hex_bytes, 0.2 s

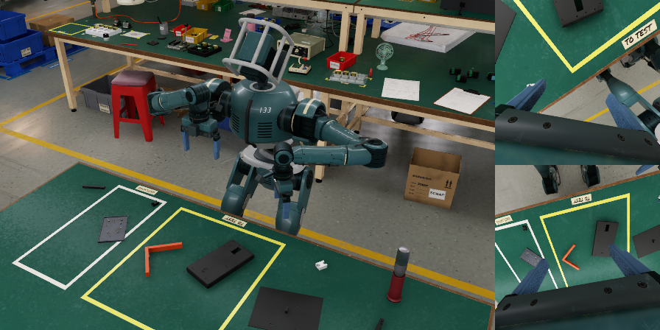R -161 838 1424, 0 100 0, 87 0 -49, 110. L 110 1030 1376, 0 100 0, -19 0 98, 110. Base. Camera 1202, 0 53 85, 100 1 0

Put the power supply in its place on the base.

8008008008008008000008008008008008008000008F798C800
